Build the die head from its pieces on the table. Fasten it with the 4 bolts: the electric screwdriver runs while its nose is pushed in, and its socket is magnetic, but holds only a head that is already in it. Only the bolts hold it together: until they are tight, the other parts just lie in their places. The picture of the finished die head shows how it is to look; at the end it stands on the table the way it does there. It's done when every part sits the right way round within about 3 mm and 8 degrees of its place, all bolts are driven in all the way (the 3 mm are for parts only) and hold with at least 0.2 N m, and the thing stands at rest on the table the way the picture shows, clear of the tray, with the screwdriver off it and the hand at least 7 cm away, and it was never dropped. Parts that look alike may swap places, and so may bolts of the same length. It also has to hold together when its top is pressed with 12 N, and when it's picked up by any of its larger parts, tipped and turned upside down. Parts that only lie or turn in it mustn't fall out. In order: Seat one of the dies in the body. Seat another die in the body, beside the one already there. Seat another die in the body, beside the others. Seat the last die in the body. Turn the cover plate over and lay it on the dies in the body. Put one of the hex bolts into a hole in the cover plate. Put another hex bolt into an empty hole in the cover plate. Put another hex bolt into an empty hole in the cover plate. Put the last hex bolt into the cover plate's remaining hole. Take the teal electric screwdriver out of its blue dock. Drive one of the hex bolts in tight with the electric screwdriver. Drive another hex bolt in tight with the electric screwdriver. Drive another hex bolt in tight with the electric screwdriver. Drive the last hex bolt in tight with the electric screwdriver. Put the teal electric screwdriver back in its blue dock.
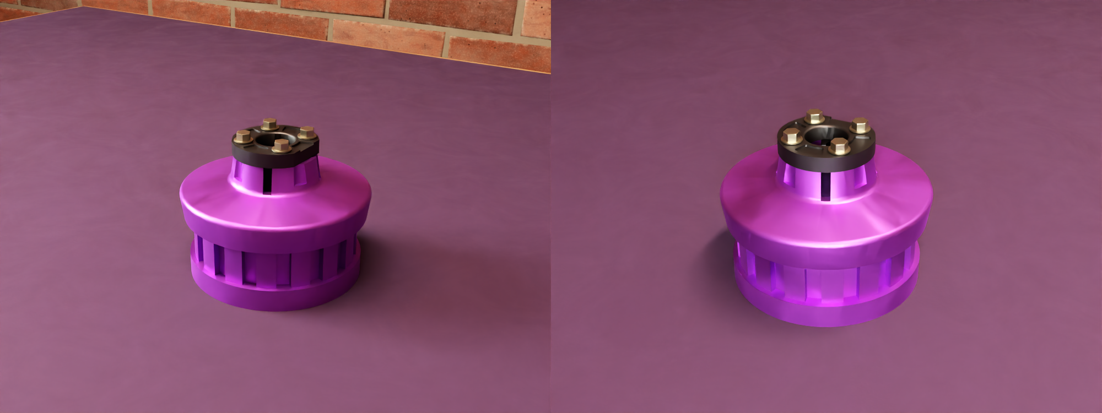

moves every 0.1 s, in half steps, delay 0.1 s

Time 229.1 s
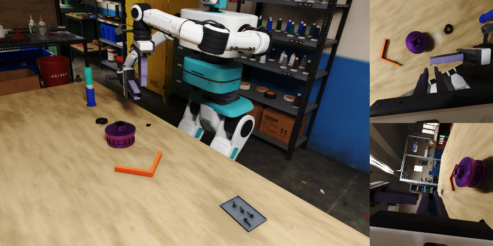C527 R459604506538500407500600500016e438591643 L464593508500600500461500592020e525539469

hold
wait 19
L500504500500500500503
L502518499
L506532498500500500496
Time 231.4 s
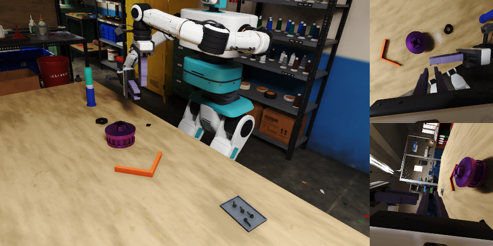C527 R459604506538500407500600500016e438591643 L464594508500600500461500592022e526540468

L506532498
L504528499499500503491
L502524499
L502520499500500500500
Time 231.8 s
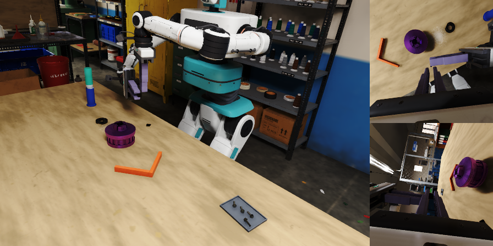C527 R459604506538500407500600500016e438591643 L465601508499600500461500592014e527543467

L499512498
hold
hold
L501500502500500500494
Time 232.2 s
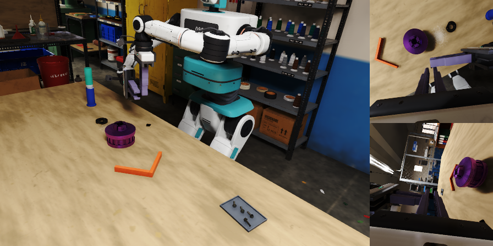C527 R459604506538500407500600500016e438591643 L465603508499600500461500592014e527544467

hold
hold
hold
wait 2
L499500498500500500494
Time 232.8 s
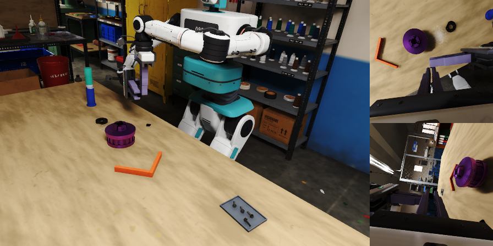C527 R459604506538500407500600500016e438591643 L465603508499600500461500592006e527544467

hold
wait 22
R501500502500500500500
hold
hold
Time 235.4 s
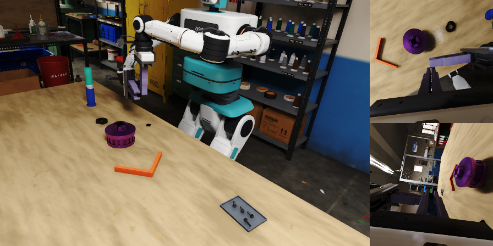C527 R459604506538500407500600500016e438591643 L465603508499600500461500592004e527544467

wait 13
R499500503500500500515
R499500503500500500512
hold
R500500500
hold
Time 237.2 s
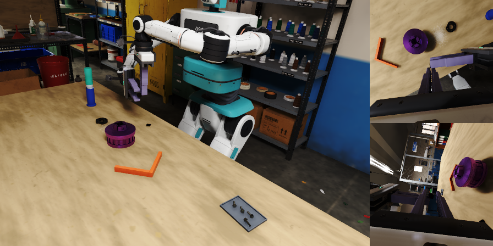C527 R459604506537500407500600500028e438591643 L465603508499600500461500592004e527544467

hold
hold
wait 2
R497500508
R492500518500500500505
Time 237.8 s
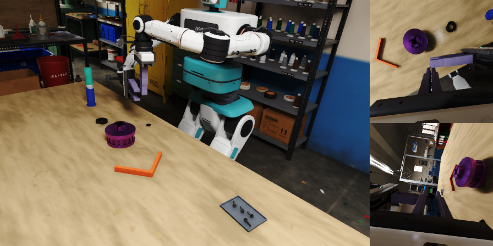C527 R459604507537500407500600500028e438591643 L465603508499600500461500592004e527544467

R489500530
R486498536
R487498533 L497502493500506500500
R491500525 L489508478500514500500
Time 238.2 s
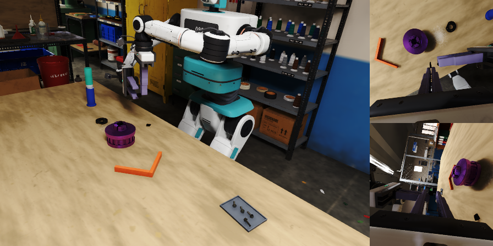C527 R456604513537501407500600501033e439588648 L465603508499600500462500592004e527544467

R493502516501498504497 L481516462500524500500
R494502511504494511500 L475522450500534500500
R494500513507490519500 L473526438500542500500
R493500516512488525500 L467528429500546500500
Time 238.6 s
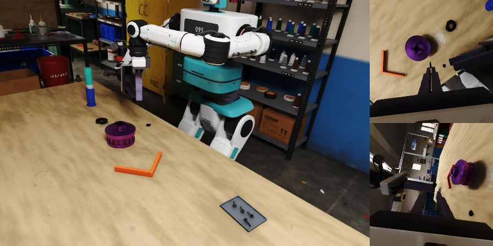C527 R454604517541507409492600503030e437583651 L459608496500600500487500599004e527546466

R492500518514486529500 L467530434498544501500
R488500520515486533500 L472530442499540503500
R487500522516484535500 L481528458499530503500
R487500522516484535500 L488528475498518501500
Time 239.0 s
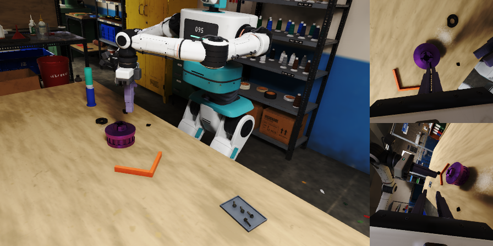C527 R452604522546528416467593512030e431571652 L453614484499600501516499599004e527549467

R486500523515484533500 L493530488498508501500
R486500523515484533500 L496528495
R486500523516484535500 L499518498500502500500
R485500521516484535500
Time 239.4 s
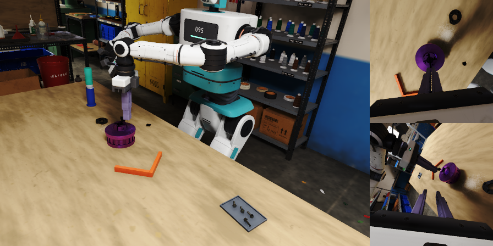C527 R449604527546549426442579517030e429564651 L452620482499600500520500598004e526552468

R485500521517484532500
R485500521517484532500
R483500522516484535500
R482498525516484535500
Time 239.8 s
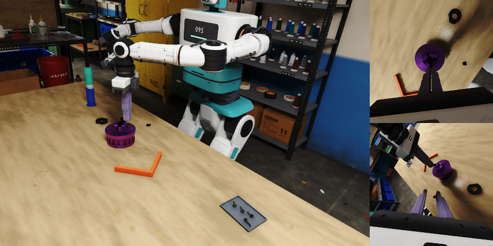C527 R445605532538569439421559517030e427560648 L452620482500600500521500598004e526552468

R481498523515484533500
R480500521515484533500
R482500520515486531500
R482498520513488527500
